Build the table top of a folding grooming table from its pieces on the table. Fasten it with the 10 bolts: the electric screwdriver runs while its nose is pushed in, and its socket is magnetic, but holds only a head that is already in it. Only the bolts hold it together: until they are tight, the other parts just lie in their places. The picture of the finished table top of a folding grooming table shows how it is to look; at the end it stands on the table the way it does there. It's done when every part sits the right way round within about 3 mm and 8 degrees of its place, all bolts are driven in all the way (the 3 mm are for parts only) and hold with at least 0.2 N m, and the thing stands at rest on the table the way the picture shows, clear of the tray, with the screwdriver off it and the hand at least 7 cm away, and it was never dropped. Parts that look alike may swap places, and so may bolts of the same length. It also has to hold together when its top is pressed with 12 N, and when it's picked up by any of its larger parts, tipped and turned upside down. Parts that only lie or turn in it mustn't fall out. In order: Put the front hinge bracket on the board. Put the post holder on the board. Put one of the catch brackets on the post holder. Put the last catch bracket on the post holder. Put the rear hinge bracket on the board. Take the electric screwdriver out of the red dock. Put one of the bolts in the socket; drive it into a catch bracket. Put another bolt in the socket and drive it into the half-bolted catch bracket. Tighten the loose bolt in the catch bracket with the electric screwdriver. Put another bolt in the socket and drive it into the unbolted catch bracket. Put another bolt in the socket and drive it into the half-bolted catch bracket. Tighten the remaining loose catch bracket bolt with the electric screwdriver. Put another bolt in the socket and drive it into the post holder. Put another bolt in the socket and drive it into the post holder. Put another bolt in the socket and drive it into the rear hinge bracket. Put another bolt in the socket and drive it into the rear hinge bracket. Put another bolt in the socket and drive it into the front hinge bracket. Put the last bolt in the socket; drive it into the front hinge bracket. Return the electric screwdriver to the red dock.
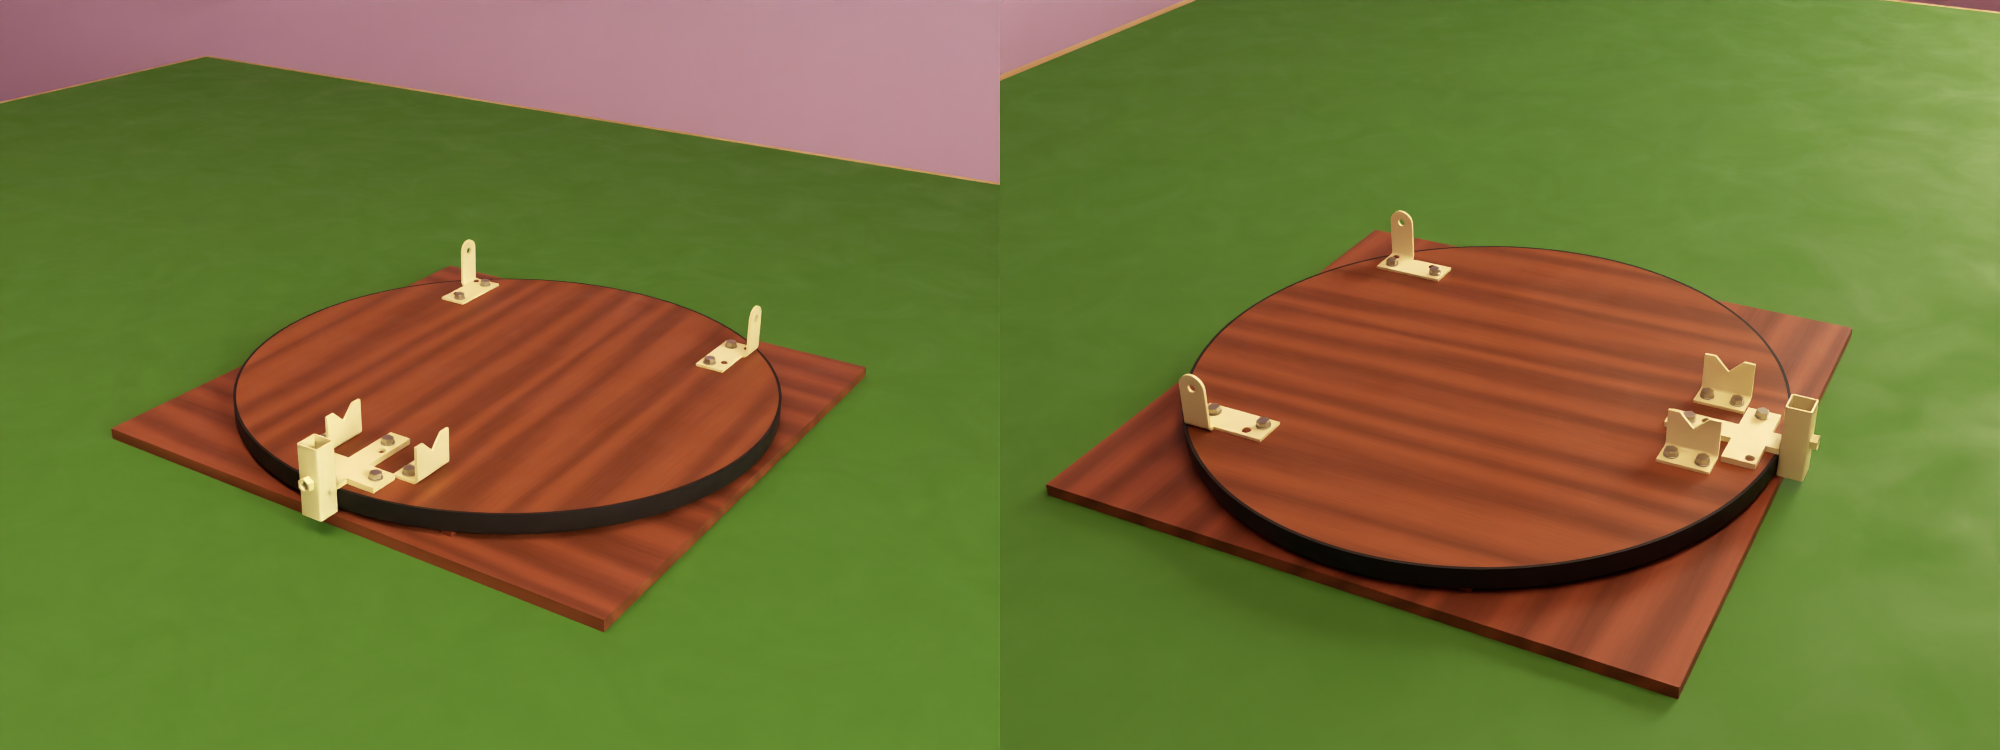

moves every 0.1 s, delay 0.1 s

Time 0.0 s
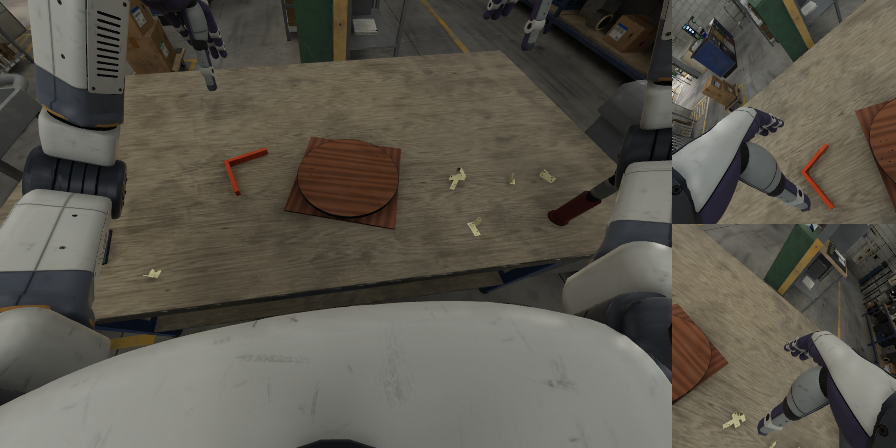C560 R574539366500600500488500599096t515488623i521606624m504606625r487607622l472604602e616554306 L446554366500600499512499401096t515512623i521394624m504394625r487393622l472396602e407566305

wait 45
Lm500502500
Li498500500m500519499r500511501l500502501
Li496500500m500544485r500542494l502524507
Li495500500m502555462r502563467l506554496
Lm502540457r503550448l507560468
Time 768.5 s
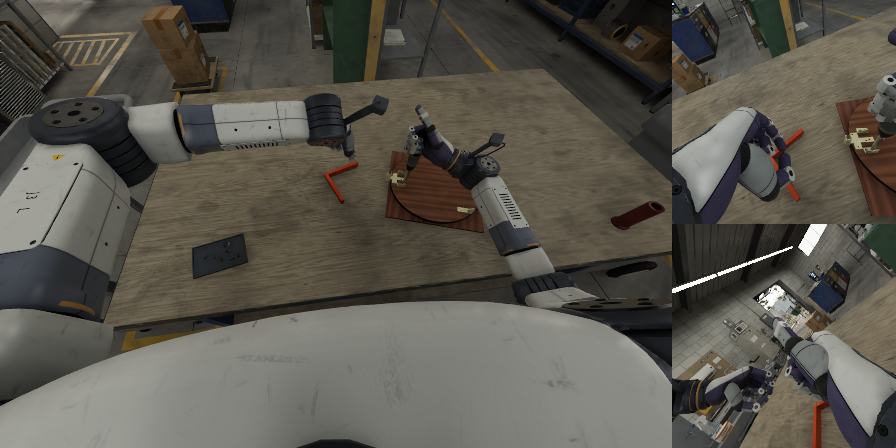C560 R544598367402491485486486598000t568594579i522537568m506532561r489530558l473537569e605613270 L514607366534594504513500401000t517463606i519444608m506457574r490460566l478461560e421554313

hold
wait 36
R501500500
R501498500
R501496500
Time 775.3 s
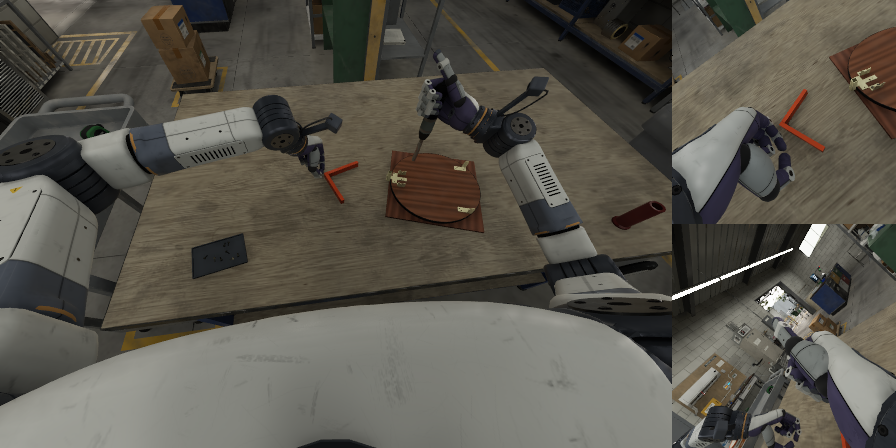C560 R544570368402490485486486598000t568594579i522537568m506532561r489530558l473537569e615602275 L491616355522595478487481403000t517463606i519444608m506457574r490460566l478461560e402562303

L455510472494520499500
L454508470496521498500e464511464
L455506469498521497500
L456505468499521496500e469508460
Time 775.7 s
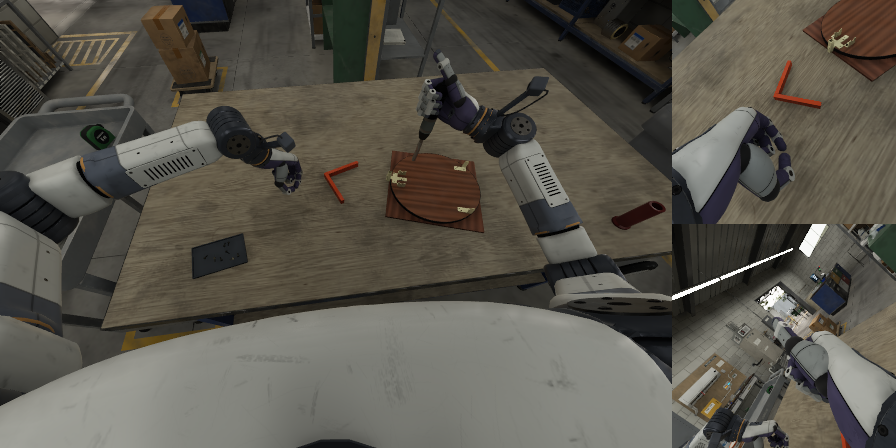C560 R544570368402490485486486598000t568594579i522537568m506532561r489530558l473537569e615602275 L472621343514593466460474412000t517463606i519444608m506457574r490460566l478461560e387567290

L458501469501521496500
L460500469502521495500e474502459
L461498470504520495500
L465497472505518495500
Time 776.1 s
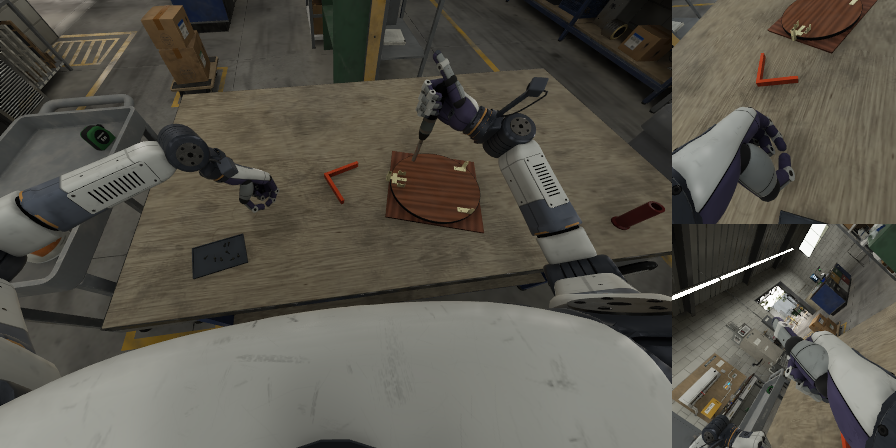C560 R544570368402490485486486598000t568594579i522537568m506532561r489530558l473537569e615602275 L454622331509593464435478427000t517463606i519444608m506457574r490460566l478461560e374569274

L469496475506516496500
L472495476506515496500
L476494478507514496500
L480494481506512496500
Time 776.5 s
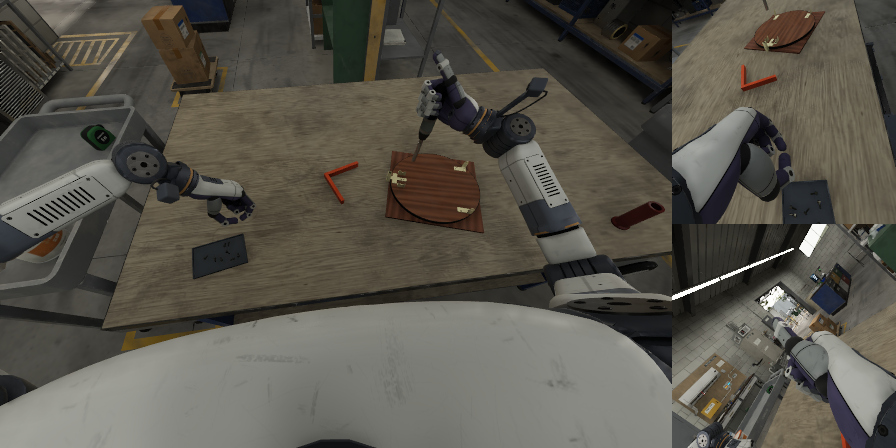C560 R544570368402490485486486598000t568594579i522537568m506532561r489530558l473537569e615602275 L441620320507595469418488443000t517463606i519444608m506457574r490460566l478461560e366566258

L483495485506510497500e493496477
L486495487505508498500
L490496490504506498500
L493497494502504499500
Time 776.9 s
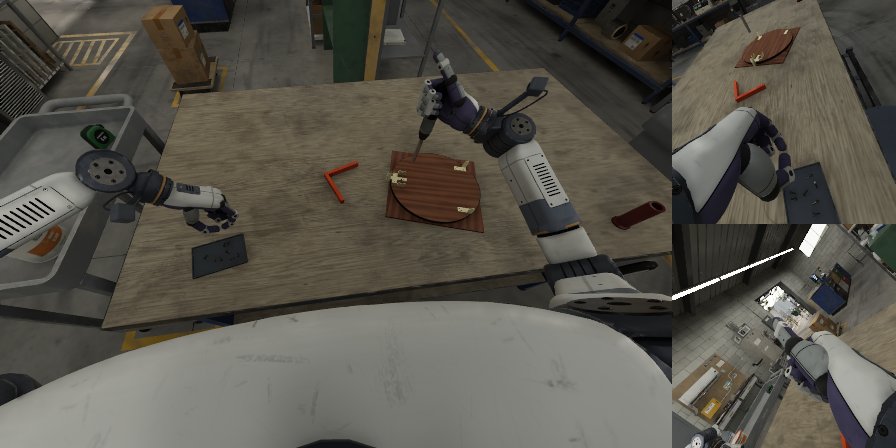C560 R544570368402490485486486598000t568594579i522537568m506532561r489530558l473537569e615602275 L435618314508597476411496454000t517463606i519444608m506457574r490460566l478461560e363564248

L497499497
hold
L500500500500500500500
hold
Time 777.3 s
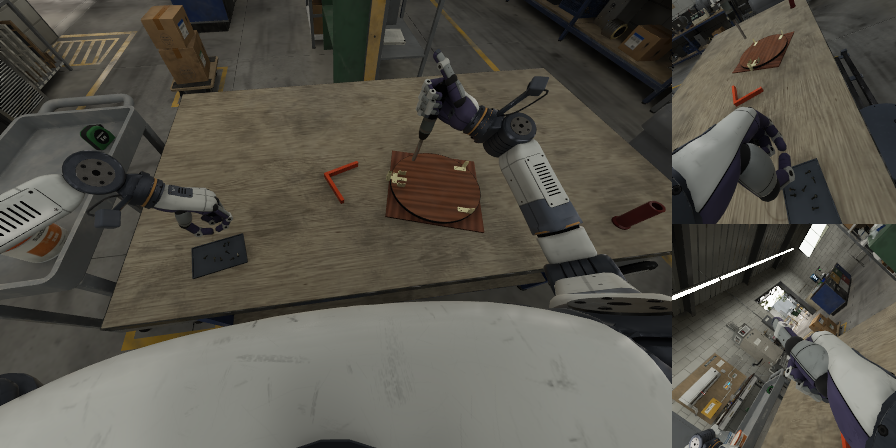C560 R544570368402490485486486598000t568594579i522537568m506532561r489530558l473537569e615602275 L432617312508597479409498459000t517463606i519444608m506457574r490460566l478461560e362562246

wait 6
L500501500
L499510501
L497523503
L497535506
L497541507
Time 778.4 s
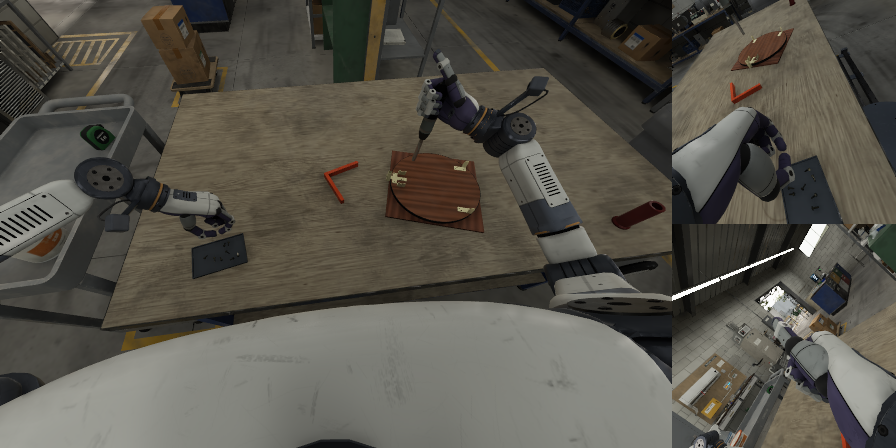C560 R544570368402490485486486598000t568594579i522537568m506532561r489530558l473537569e615602275 L431623313508597478409498459000t517463606i519444608m506457574r490460566l478461560e362564247

L498541506
L499538503
L500530500
L500522499
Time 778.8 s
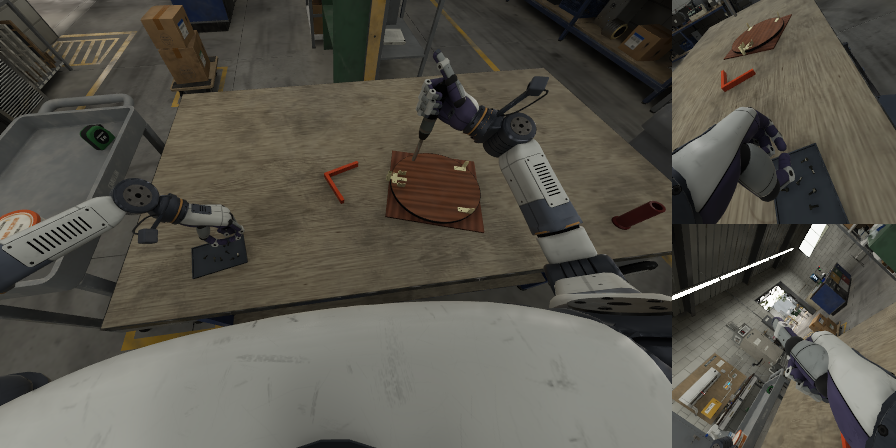C560 R544570368402490485486486598000t568594579i522537568m506532561r489530558l473537569e615602275 L431639315508597478409498459000t517463606i519444608m506457574r490460566l478461560e365570250

L499513499
L500505500
L500501500
hold
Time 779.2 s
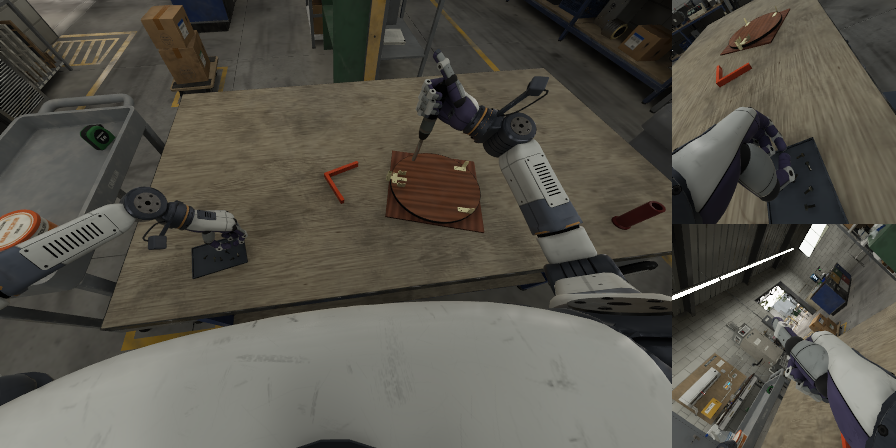C560 R544570368402490485486486598000t568594579i522537568m506532561r489530558l473537569e615602275 L431644315508597478409498459000t518463606i519444608m506457574r490460566l478461560e366573250

hold
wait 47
L502505496501500499500
L504510492501500498500
L504514491
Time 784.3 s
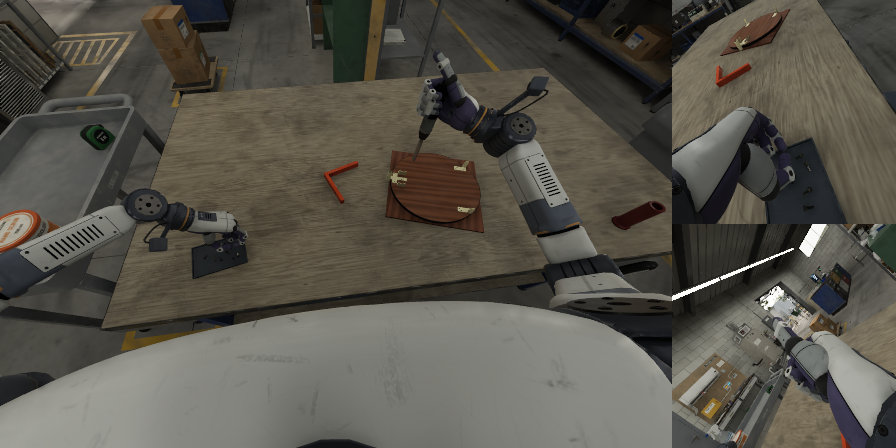C560 R544570368402490485486486598000t568594579i522537568m506532561r489530558l473537569e615602275 L431645314509597479409500459000t517463606i519444608m506457574r490460566l478461560e366573250

L502515495501500499500
L500511498
hold
L500500500
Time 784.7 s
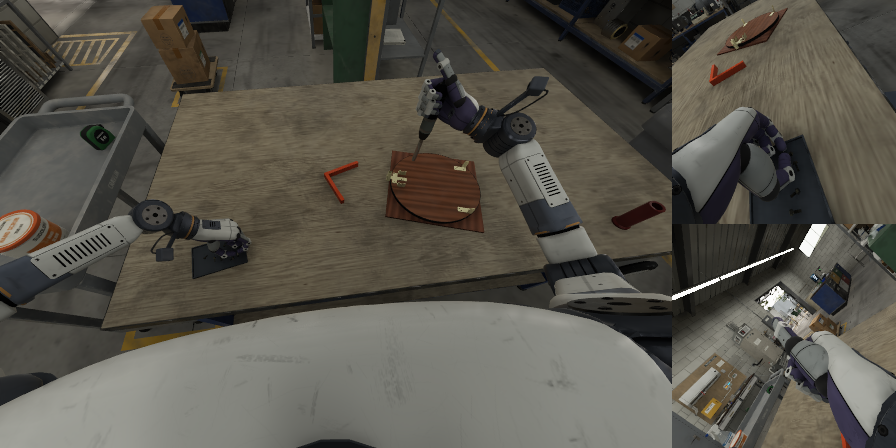C560 R544570368402490485486486598000t568594579i522537568m506532561r489530558l473537569e615602275 L432650312510597480409501459000t517463606i519444608m506457574r490460566l478461560e366575249

hold
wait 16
L500502500
L499504500
L499505500
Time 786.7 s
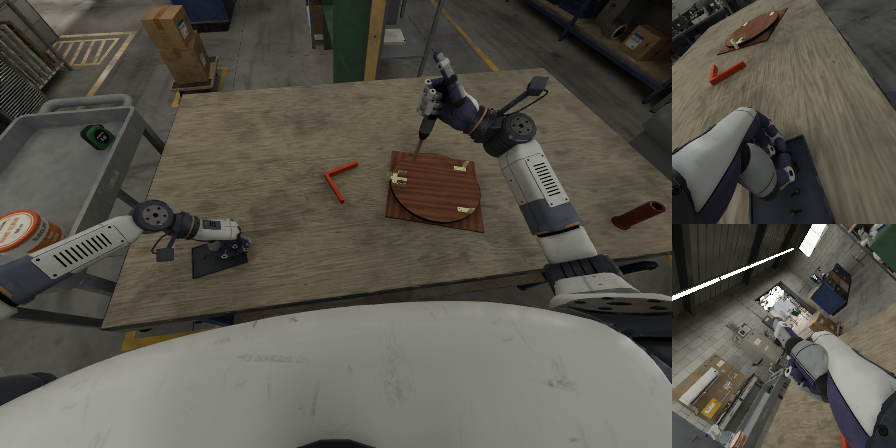C560 R544570368402490485486486598000t568594579i522537568m506532561r489530558l473537569e615602275 L432650312510597480409501459000t517463606i519444608m506457574r490460566l478461560e366575249

L500505500
L500505499
L500500500
Li500499501
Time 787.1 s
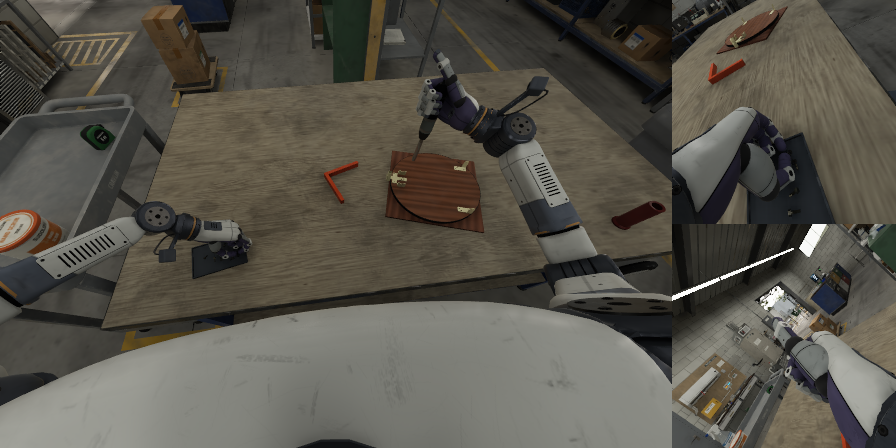C560 R544570368402490485486486598000t568594579i522537568m506532561r489530558l473537569e615602275 L432652312511597480409501459000t518463606i519444607m506457574r490460566l478461560e366576249

hold
hold
L500500499
hold
hold
Li499499501
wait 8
L500501500
L500502500t500496500i501505500
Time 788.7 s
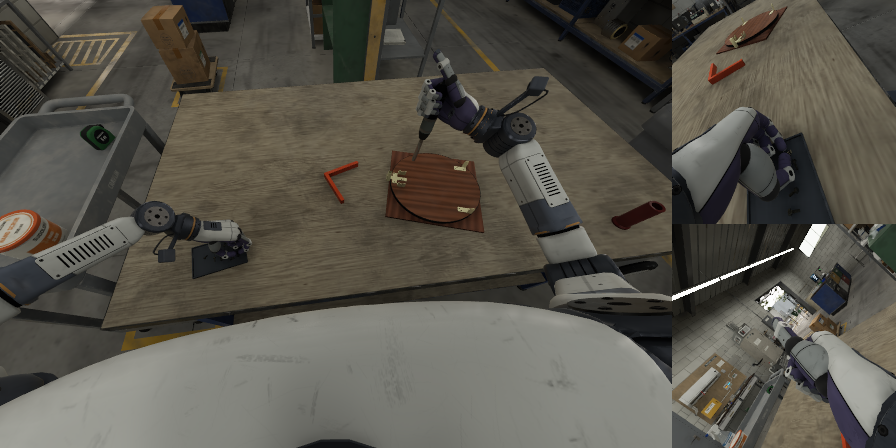C560 R544570368402490485486486598000t568594579i522537568m506532561r489530558l473537569e615602275 L432652312510597480409501459000t518463606i518444608m506457574r490460566l478461560e366576249

hold
Lt500496500
Lt500500499i500501499
Lt500498498i500503498m500500498r500500499l500499499
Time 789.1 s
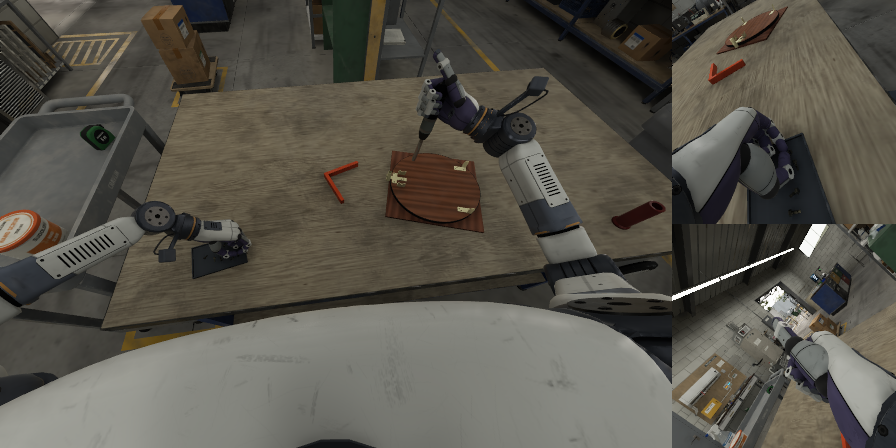C560 R544570368402490485486486598000t568594579i522537568m506532561r489530558l473537569e615602275 L432652312510597480409501459000t517460607i519447608m506457574r490460566l478461560e366576249

Lm500500497r500500497l501500497
Lt501497498m500500497l501500497
Lm500500497r500500497l501500497
L499501499m500500497r500500497l500500498
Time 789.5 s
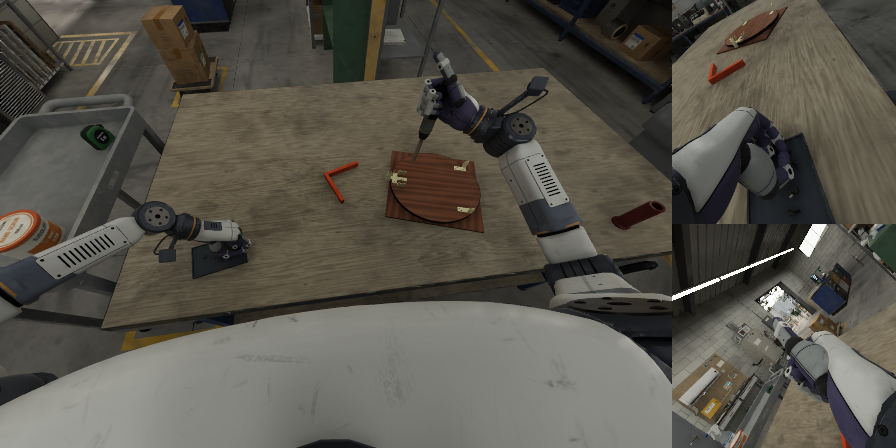C560 R544570368402490485486486598000t568594579i522537568m506532561r489530558l473537569e615602275 L432652312510597480409501459000t517460606i519448607m507457571r490460563l479461557e366576249

L499498499m500500497l500499498
L500495499m500500497r500499498l500499498
L500492500r500499498
L500491500m500499498l500499499
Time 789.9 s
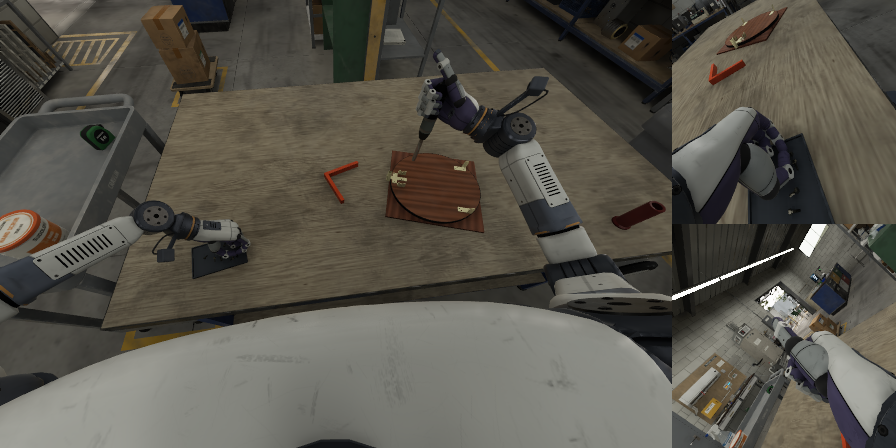C560 R544570368402490485486486598000t568594579i522537568m506532561r489530558l473537569e615602275 L432650312510597480409501459000t518460605i519448607m507456567r490459560l479460554e366575249

Lr500499499
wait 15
Lm500500501
Lt500501500i500498500m500500502r500500502l501501502
Lt500503501i499495501m500501507r500503504l500501504
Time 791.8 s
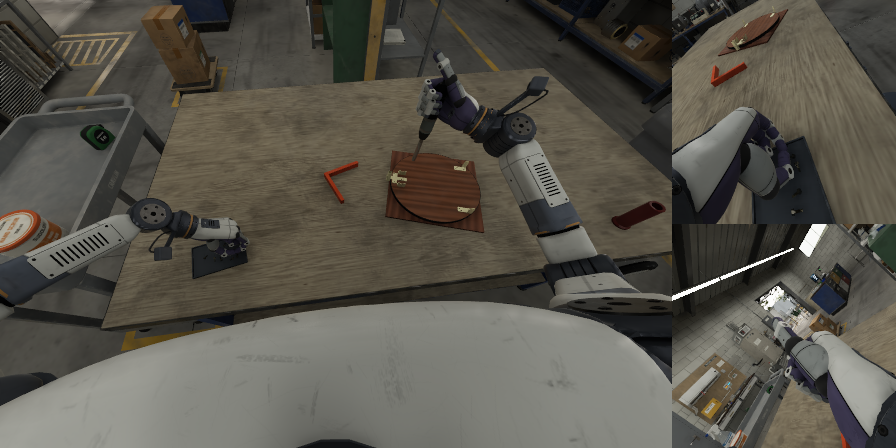C560 R544570368402490485486486598000t568594579i522537568m506532561r489530558l473537569e615602275 L432649312510597480409501459000t518460605i519448607m507456566r490458559l478459554e366575248

Lt500504501i499495501r500501506
Lm499500505l500500503
Li500498500r500499503
L500497500t499500500
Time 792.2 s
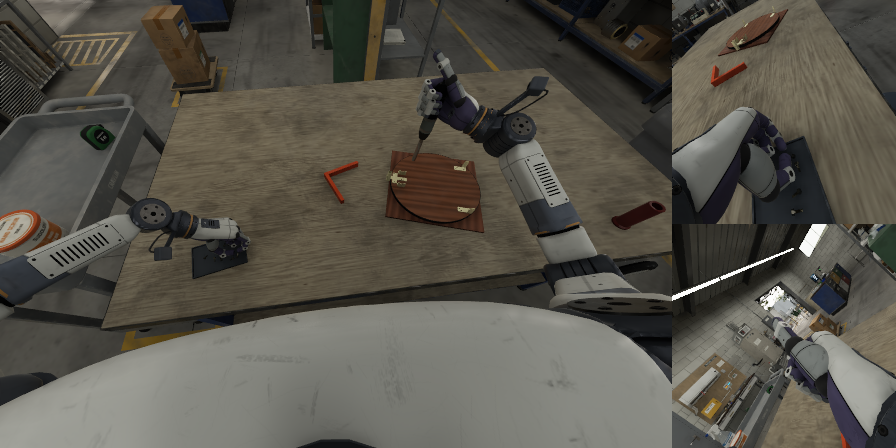C560 R544570368402490485486486598000t568594579i522537568m506532561r489530558l473537569e615602275 L432649312510597480409501459000t518464606i518443608m506456573r490460565l479460558e366575248

L500491501t500499500m500500501l500501501
L499488503499501502500t500498499i500502499
L497490506498501504500t501495498i501505498m500500498r500500498l500500499
L497494506498501504500t501493496i501507496m500500497r500500497l501500497
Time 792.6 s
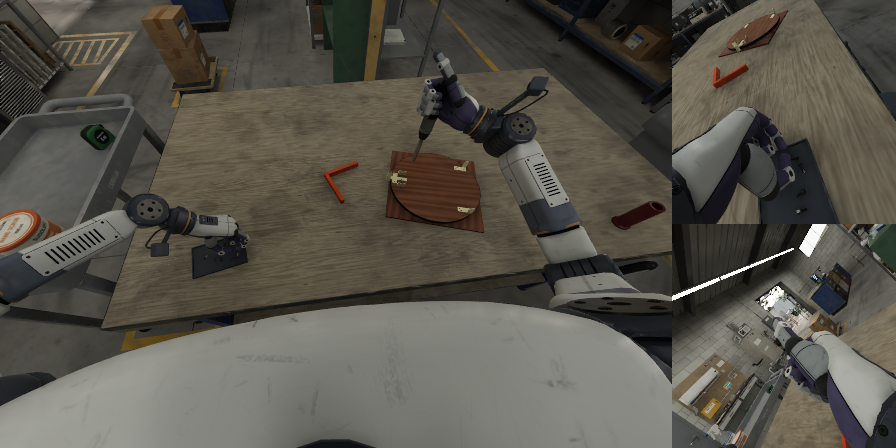C560 R544570368402490485486486598000t568594579i522537568m506532560r489530558l473537569e615602275 L432645313508597479409499459000t517463606i519443608m506456574r490460566l478461559e365574249

Lt501493497i501506497m500500497
Lt499503502i499497502m500500502r500500502l500500502
L500500500m500500502r500500502l500500502
L500500500m500500502
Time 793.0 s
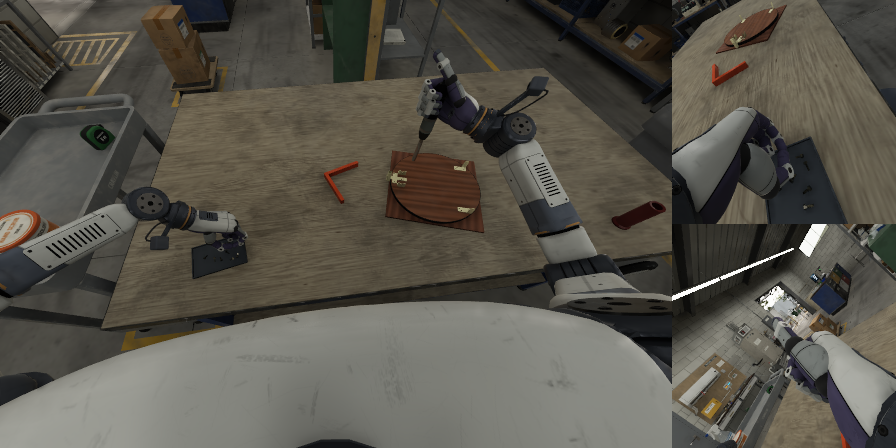C560 R544570368402490485486486598000t568594579i522537568m506532560r489530558l473537569e615602275 L431644314505597478408496460000t518460605i519445607m506456573r490460565l479461558e366574250

Lm500500501r500500501l500500501
hold
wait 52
R497498499500499500500 L500496500500503499500
R487493497501496502500 L500485501500510498500
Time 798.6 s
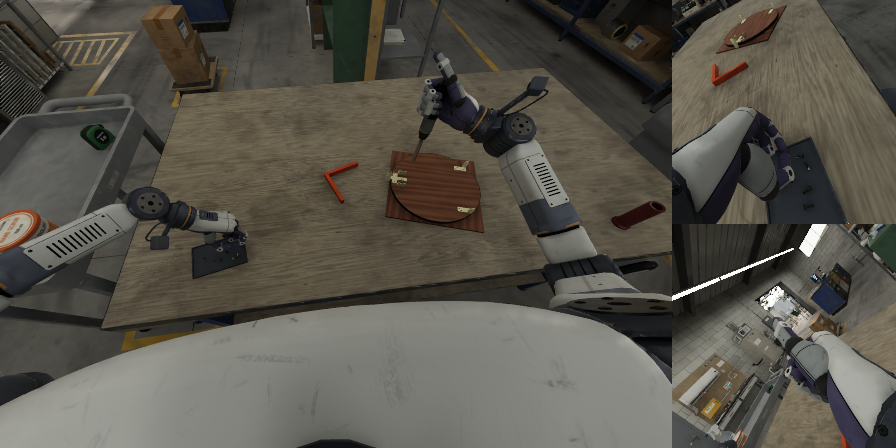C560 R544570368402490485486486598000t568594579i522537568m506532560r489530558l473537569e615602275 L431644314506597478408496460000t517462606i518444608m506456574r490460566l479461559e366574251

R474487495501493504500 L500479502501516497500
R464483492501490506500 L500489502501517497500
R457482490501488508500 L500504501501514497500
R456480489501487509500 L501515501
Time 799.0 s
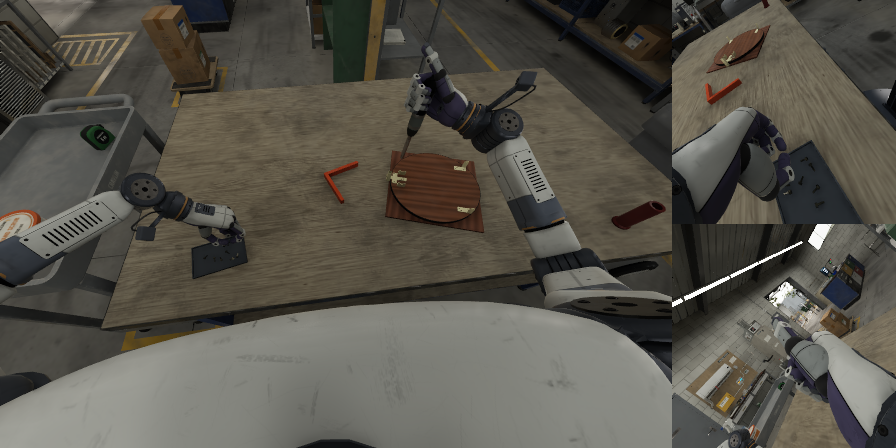C560 R535565366404485476478484596000t568594579i522537568m506532560r489530558l473537569e610604280 L431639315505597478403500477000t517462606i518444608m506456574r490460566l479461559e367574254

R456479488501487508500e471507523 L500517500
R456479487502486508500 L500511499
R457480487502487508500e468505522
R460481489501488508500 L500500500500500500500
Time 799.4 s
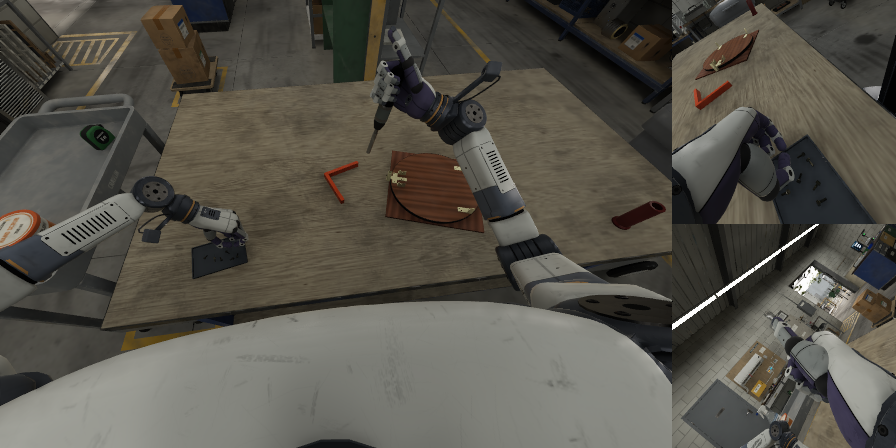C560 R517557360413473458463479590000t568594579i522537568m506532560r489530558l473537569e597608289 L431644315505597478401501483000t517462606i518444608m506456574r490460566l479461559e368577255

R463481490501489507500
R469484492501490506500
R474486493501492505500
R479489493501494504500e481499509
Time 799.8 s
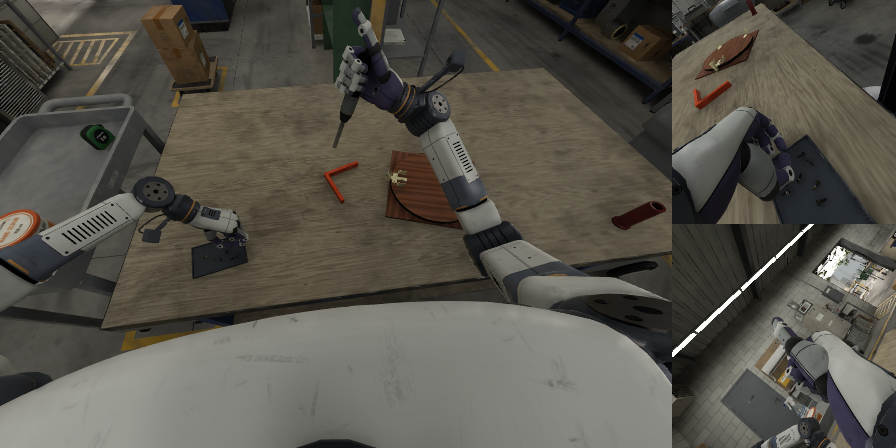C560 R502549356425465444451473583000t568594579i522537568m506532560r489529558l473537569e584609297 L432644315505597478401501484000t517462606i518444608m506456574r490460566l479461559e369577255

R485491495501496503500
R492496497
R498498499500499501500
hold
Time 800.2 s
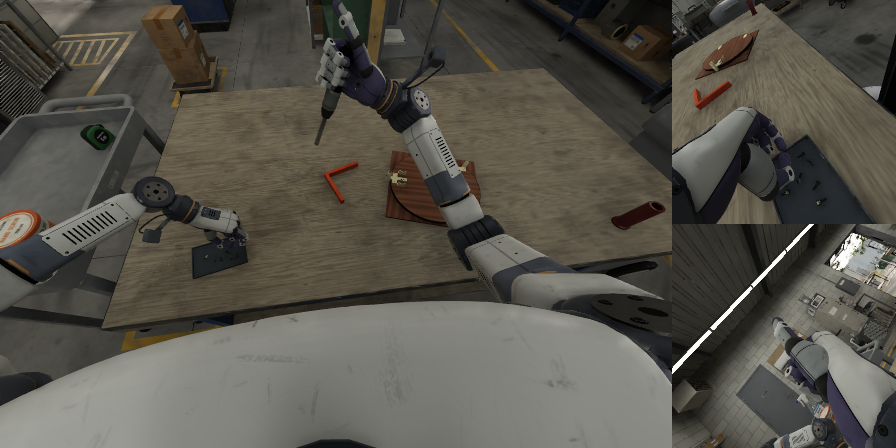C560 R496546354430462439447470579000t568594579i522537568m506532560r489529558l473537569e578609300 L432644315505597478401501484000t517462606i518444608m506456574r490460566l479461559e369577256

hold
hold
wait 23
L501504496
L502509490
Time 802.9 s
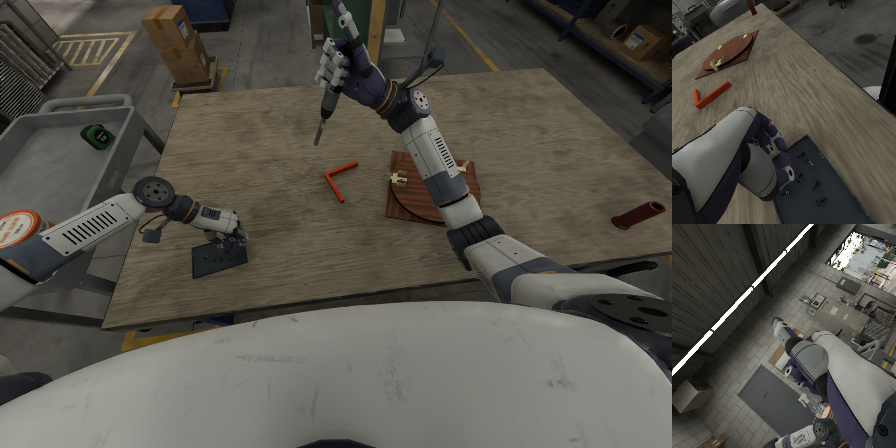C560 R496545354431461439447470579000t568594579i522537568m506532560r489529558l473537569e577609300 L431644315505597478401501483000t517462606i518444608m506456574r490460566l479461559e369577256

L501513489
L500514493
L500510498
L501505499
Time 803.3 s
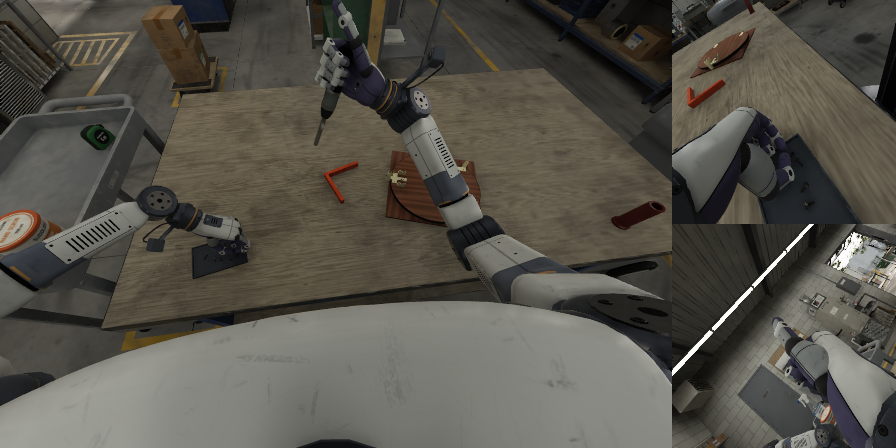C560 R496545354431462439447470579000t568594579i522537568m506532560r489529558l473537569e577609300 L432648312505597478401501483000t517462606i518444608m506456574r490460566l479461559e368578254

R500500499501500500500
R500499499
hold
hold
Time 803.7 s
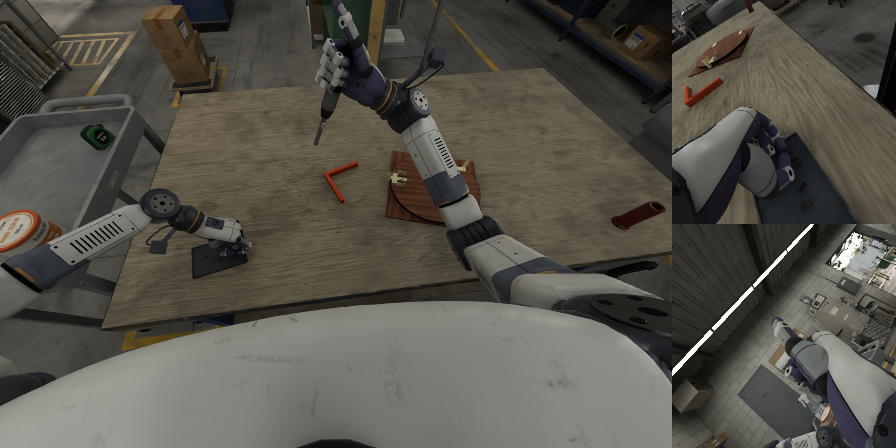C560 R496545354431462439447469579000t568594579i522537568m506532560r489529558l473537569e577610300 L432650311505597478401502483000t517462606i518444608m506456574r490460566l479461559e369579254

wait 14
L500501500
L499503500
L499504500
L500505500
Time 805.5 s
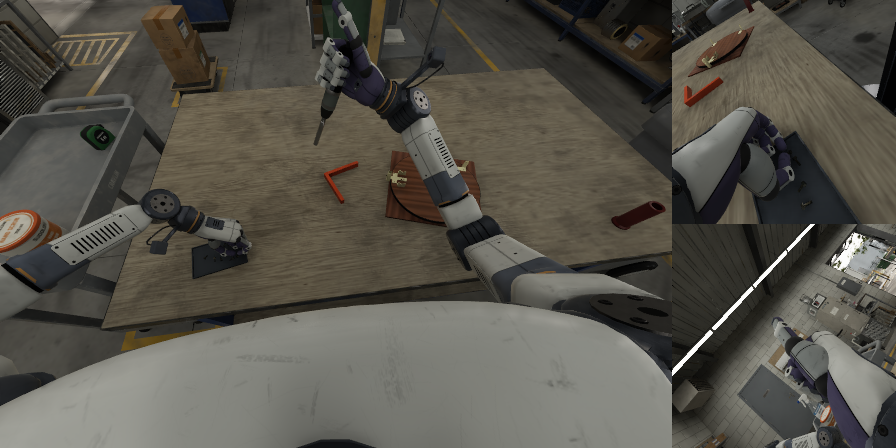C560 R496545354431462439447469579000t568594579i522537568m506532560r489529558l473537569e577609300 L432651312505597478401501484000t517462606i518444608m506456574r490460566l479461559e369579254

L501505500
L500505500
L500500500
hold
